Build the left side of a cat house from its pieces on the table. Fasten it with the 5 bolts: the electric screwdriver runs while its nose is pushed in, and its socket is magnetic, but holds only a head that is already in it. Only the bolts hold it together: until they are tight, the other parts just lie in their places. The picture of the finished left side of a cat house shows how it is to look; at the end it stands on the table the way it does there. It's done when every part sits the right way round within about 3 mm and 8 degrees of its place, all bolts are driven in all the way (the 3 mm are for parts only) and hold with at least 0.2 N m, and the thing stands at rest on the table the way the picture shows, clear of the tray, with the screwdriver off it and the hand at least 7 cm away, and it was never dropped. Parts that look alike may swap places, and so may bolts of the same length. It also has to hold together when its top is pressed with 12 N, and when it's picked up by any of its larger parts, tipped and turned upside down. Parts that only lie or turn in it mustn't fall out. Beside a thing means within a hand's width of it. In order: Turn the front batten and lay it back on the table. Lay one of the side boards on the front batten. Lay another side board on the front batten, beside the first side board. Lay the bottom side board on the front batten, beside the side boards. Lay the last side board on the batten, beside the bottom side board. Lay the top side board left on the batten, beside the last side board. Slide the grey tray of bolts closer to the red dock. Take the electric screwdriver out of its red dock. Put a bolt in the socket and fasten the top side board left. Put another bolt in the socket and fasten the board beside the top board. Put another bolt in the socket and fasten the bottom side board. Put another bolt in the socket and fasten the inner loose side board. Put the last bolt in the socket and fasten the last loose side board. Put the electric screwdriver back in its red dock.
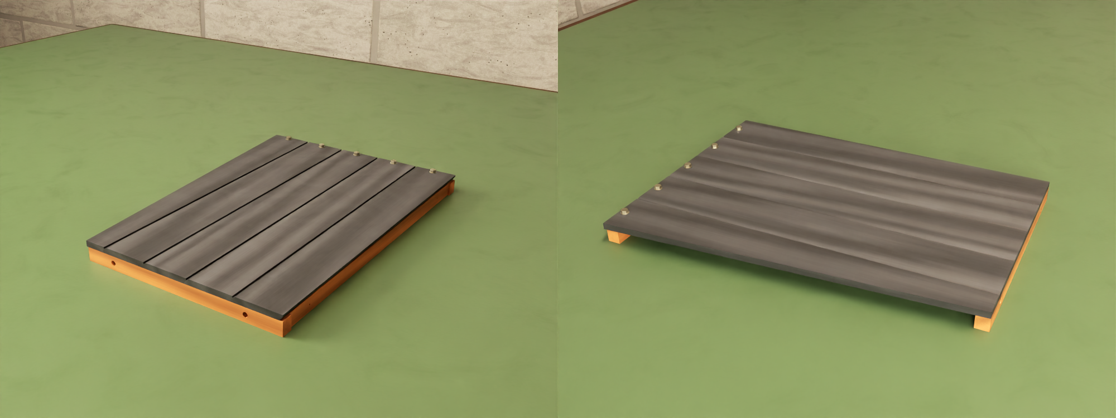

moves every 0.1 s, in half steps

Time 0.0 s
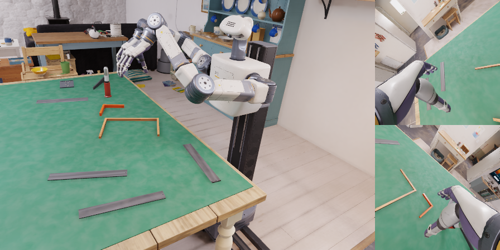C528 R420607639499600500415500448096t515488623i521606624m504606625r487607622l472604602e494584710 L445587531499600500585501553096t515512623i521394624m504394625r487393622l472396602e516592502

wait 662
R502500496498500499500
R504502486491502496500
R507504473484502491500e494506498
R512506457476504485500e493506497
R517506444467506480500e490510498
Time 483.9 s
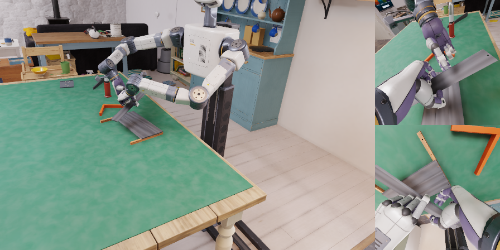C528 R426651609587527460483595527036t515521624i523572625m506572625r490540566l479539559e407596703 L428656599520592535590498456025t516480607i517426608m506455563r490457556l478458551e519623557

R470490513
R484494506
hold
hold
hold
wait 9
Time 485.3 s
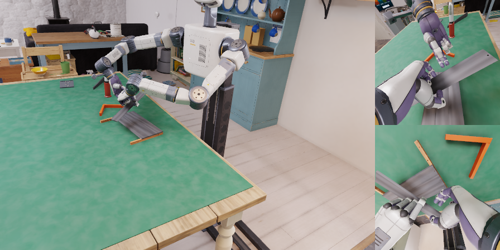C528 R420649612587527460483595527036t515521624i523572625m506572625r490540566l479539559e407595703 L428656599520592535590498456025t516480607i517426608m506455563r490457556l478458551e519623557

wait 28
Lt500493498
hold
R498500499497498501500 L499502497501498498500
R494502498497496503500 L498506495499494497500
R491504496493490506500 L498510490496488494500
R485504494489484511500 L496516485493482491500
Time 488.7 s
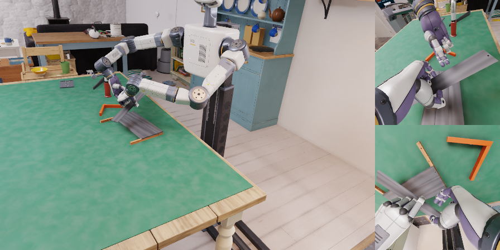C528 R419649612588528462480595524036t515521624i523572625m506572625r490540566l479539559e407595703 L427657598520592535591495459024t516480607i517425608m506455563r490457556l478458551e519623557

R480504491483478514500 L493522480492476488500
R477506492480474516500 L491528475488470486500
R475508492480472517500 L492528473488466488500
R475506492479470519500 L493528471488464488500
R474506489479470519500e496496485 L493528471489464489500
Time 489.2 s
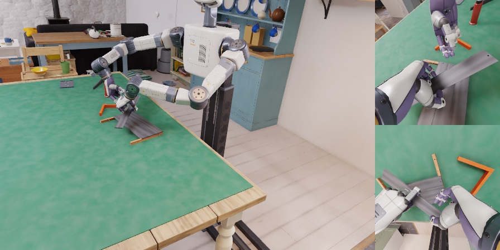C528 R414651610591535477464593502036t515521624i523572625m506572625r490540566l479539559e407596699 L425664591521592532597483485024t516480607i517425608m506455563r490457556l478458551e519623556

R476506490479470519500 L491526470489464491500
R476506490480472517500 L489524469488464493500
R475506492479472519500 L489522469488464493500
R475506492479470519500 L489522469489464495500
R477506492479470519500 L490520467488464497500
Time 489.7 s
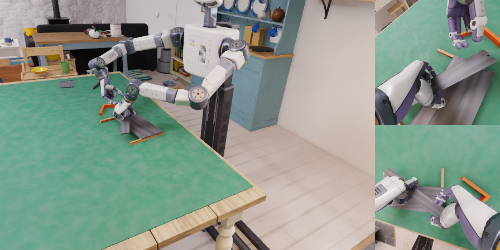C528 R408652608588546491453586478036t515521624i523572625m506572625r490540566l479539559e406596696 L423669584519593530596476515024t516480607i517425608m506455563r490457556l478458551e518623557

R478504491478470517500 L491518466489464500500
R475504492478472517500 L491514466488464502500
R475506492479472519500 L491514466488466502500e499498502
R477506492479472519500 L488512467490466504500
R477506492479470519500 L489508469490468504500
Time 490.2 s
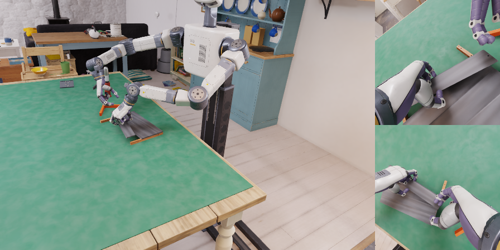C528 R401654606580560505451569448036t515521624i523572625m506572625r490540566l479539559e406597694 L420674575508596525585480548024t516480607i517425608m506455563r490457556l478458551e518624557

R477506492479470519500 L492508473491470505500
R477504492480472517500 L493506480494478504500
R477504492480472517500 L496504485496486505500
R479506493477470518500 L497502492497492503500
R479506493477470518500
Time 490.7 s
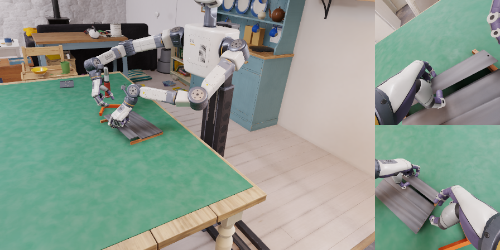C528 R395656605567574512458550424036t515521624i523572625m506572625r490540566l479539559e406599693 L418675569501598521576486563024t516480607i517425608m506455563r490457556l478458551e518625559

R479506493479472519500
R477504492480472517500
R479506493480470517500
R479506493480470517500
R479506493477470518500
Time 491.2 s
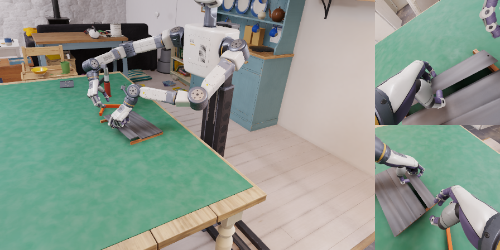C528 R389658603551585513474529408036t515521624i523572625m506572625r490540566l479539559e407601692 L418675569501598521576486564024t516480607i517425608m506455563r490457556l478458551e518625559

R478506495477472518500 Lt501494498
R478506495477472518500e501504498
R478508495479472519500
R478508495479470519500
R480508496480470517500 L500500500
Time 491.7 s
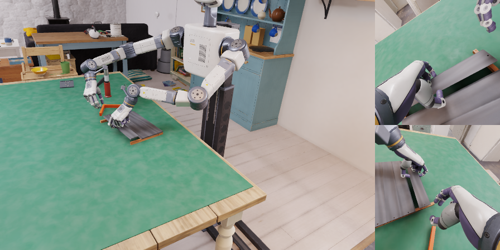C528 R383660602534594506496508400036t515521624i523572625m506572625r490540566l479539559e408603691 L418675569501598521576486564025t516480607i517426608m506455563r490457556l478458551e518625559

R478506495480470517500
R477506497480470517500
R477506497479470519500
R477508497479472519500
R478508495480474517500
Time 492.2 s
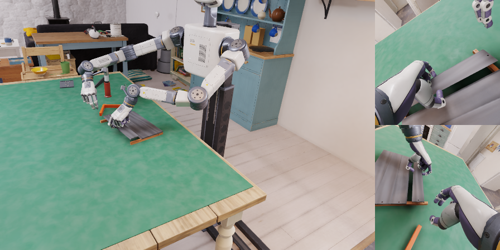C528 R378662601520598497519493402036t515521624i523572625m506572625r490540566l479539559e409606689 L418675569501598521576486564025t516480607i517426608m506455563r490457556l478458551e518625559

R482508497483476514500
R486506498486480512500
R489504500490486509500
hold
R498500499
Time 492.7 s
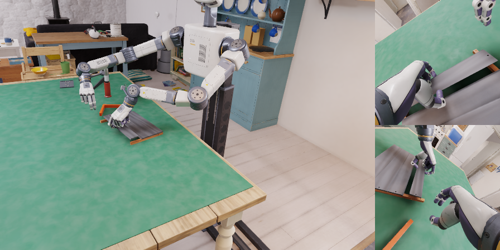C528 R374663600511599487537484409036t515521624i523572625m506572625r490540566l479539559e409608686 L418675569501598521576486564025t516480607i517426608m506455563r490457556l478458551e518625559

R500500500500500500500
hold
R500500500
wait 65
L504500502
L507502503503500499500
L512506507
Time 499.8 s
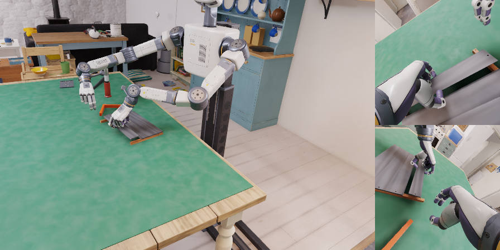C528 R373663600511599487537484409036t515521624i523572625m506572625r490540566l479539559e409608686 L418675570501598521576485564025t516480607i517426608m506455563r490457556l478458551e519625559

L511508509
L511510509
L509512508
L508512506
L505508504
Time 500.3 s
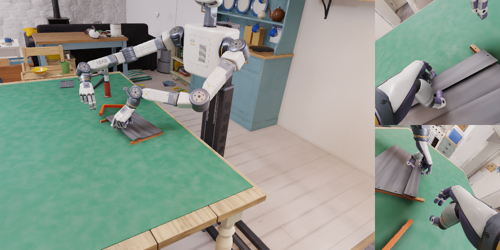C528 R373663600511599487537484409036t515521624i523572625m506572625r490540566l479539559e409608686 L421678572501598522576485564025t516480607i517426608m506455563r490457556l478458551e521627559

L502506501
hold
L500504500
L499504502
L500506500
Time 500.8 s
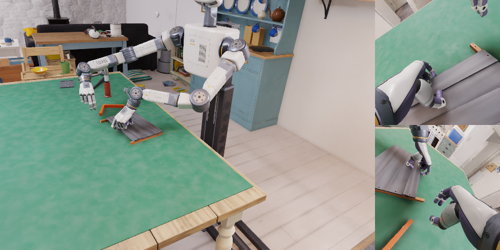C528 R373663600511599487537484409036t515521624i523572625m506572625r490540566l479539559e409608686 L421679572501598522576485563025t516480607i517426608m506455563r490457556l478458551e521628559

hold
L500502500
hold
hold
L500502500
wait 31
Lt500495499i500505499
Lt500498500i500502500
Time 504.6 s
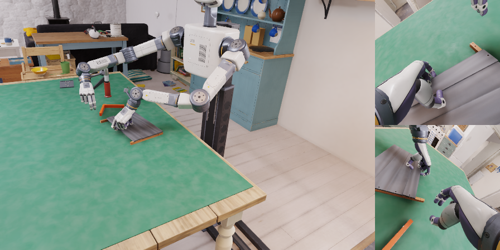C528 R373663600511599487537484409036t515521624i523572625m506572625r490540566l479539559e409608686 L421680572501598522576485563025t516480607i517426607m506455563r490457556l478458551e521628559

Lt499501500i500499500
Lt498503500i500497500
hold
Lt501501500m500500502r500501502l500501501
Lt501504503i499496503m500501503r500501503l500501503
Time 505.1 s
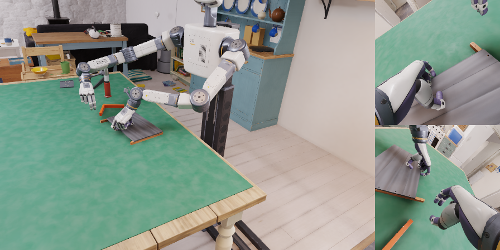C528 R373663600511599487537484409036t515521624i523572625m506572625r490540566l479539559e409608686 L421680572501598522576485563028t515483607i516423607m506455564r490457557l478458551e521628559

L500498500
L500496500t500505503i499497503m500501502r500501502
L502494501t498508507i499496506m500500505r500502504l500501503
L500492500t498507506m500500506r500501505l500501504
L500494500t498506505i500498503m500500506r500501505l500501504
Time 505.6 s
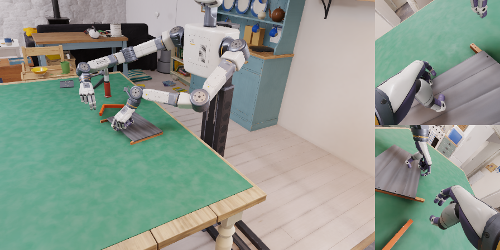C528 R373663600511599487537484409036t515521624i523572625m506572625r490540566l479539559e409608686 L421678572501598522576485564038t514490614i515417615m506456569r490459562l478460556e521627559

Lt499505503m500500504r500500504l501501503
Lt500503502l501501502
Lt500502501m500500502l500501502
Lt500501500
Lt501500499
Lt501499499
Lt501498499
Lt501498499
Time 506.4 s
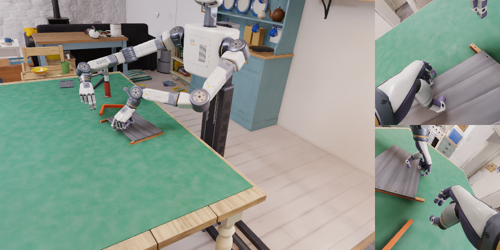C528 R374663600511599487537484409036t515521624i523572625m506572625r490540566l479539559e409608686 L421678572501597522576485563040t515492615i515417615m506457574r490459566l479461560e521627559

Lt501498499
hold
Lt500498499
hold
Lt500499500
hold
hold
Lt500501500
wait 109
R500498500 L500496500
R500488500 L500490500
R500476500 L500480500
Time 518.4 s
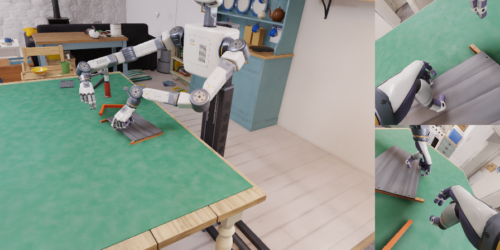C528 R373662600511599487537484409036t515521624i523572625m506572625r490540566l479539559e409608686 L421677572501598522576485563039t515490614i515417615m506457574r490459566l479461560e521627559

R500458500 L498466499
R500444500 L497452497t501493494i501508492e494480484
R498438499e489470511 L494432493496500500500t500497500i500502500
R498442499 L489418489493500501500t500495499i500504500m500500498r500500499l500500499
R500456500 L482404486490500502500t500494499i500505500m500500497r500500497l501500497
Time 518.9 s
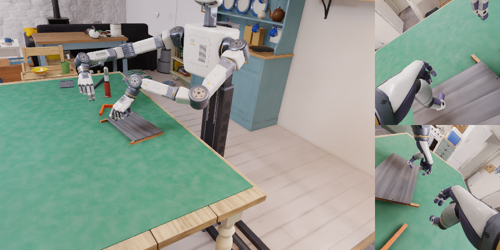C528 R373650599511599487537484409036t515521624i523572625m506572625r490540566l479539559e407602688 L420664571500598519576487564033t515486612i515420614m506457574r490459566l479461560e519622555

R500472500 L477400483488502502500t500492497i501508497m500500497
L474396480487502501500i501505497m500500497r500500497l501499497
R500496500 L473394477485502500500t500498499m500500497r500500497l501500497e463436489
L474394478485502500500t501494495i501505495m500500497l500500498
L476396481487502501500m500500497r500500497l500500498e469420487
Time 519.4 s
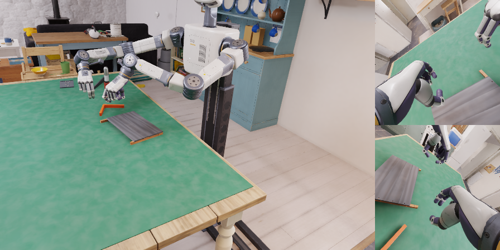C528 R373646600511599487537484409036t515521624i523572625m506572625r490540566l479539559e407601689 L413635565499600507577496564017t516476607i517430608m506456569r490459561l479461555e511608553

L479410482488502502500t501501498i500499499m500500499r500500499l500500499e476420485
L482424481490500502500m500500506r500500505l500500503e482422486
L488446488493500501500e487440490
L491464492496500500500r500500505
L495486496t500501500i500499500l500500502
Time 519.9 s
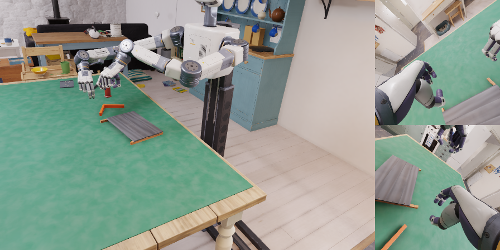C528 R373646600511599487537484409036t515521624i523572625m506572625r490540566l479539559e407601689 L410620562499600500577501564021t517478606i517428608m506456574r490460565l479461557e507592550

L498494499l500500502
hold
hold
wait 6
B499496494
B497490484
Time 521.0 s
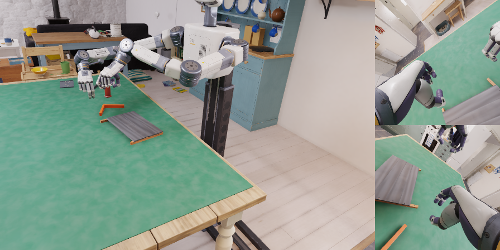C528 R373646601511599487536484408036t515521624i523572625m506572625r490540566l479539559e407601690 L409620562498600501578501563021t517478606i517427608m506456574r490460566l479461559e506591550

B495482472
B494473460
B493466450
B492460442
B493453433
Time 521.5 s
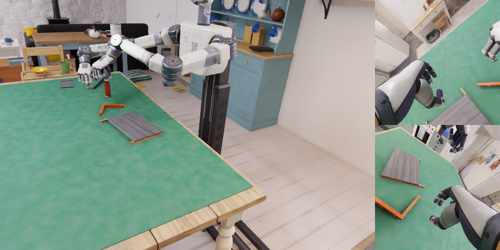C528 R358646640509599485522484404036t515521624i523572625m506572625r490540566l479539559e406601723 L388620597499600501586501550021t517478606i517427608m506456574r490460566l479461559e481591570

B495449428
B498445423
B501443421
B504443421
B507444421
